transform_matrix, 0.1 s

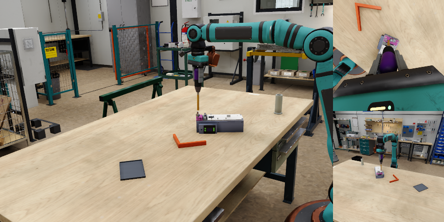R 755 -130 1029, 1 1 -100, 84 -55 1, 34. Base. Camera 190 1312 1361, 44 -85 -30, -89 -45 -5
matrix: 0.549 0.836 0.012 0.755 0.836 -0.549 0.009 -0.130 0.014 0.005 -1.000 1.029; gripper: 0.034
base: 0.000 0.000 0.000

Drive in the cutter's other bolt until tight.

matrix: 0.512 0.859 0.011 0.750 0.859 -0.512 0.009 -0.117 0.014 0.004 -1.000 1.012; gripper: 0.001
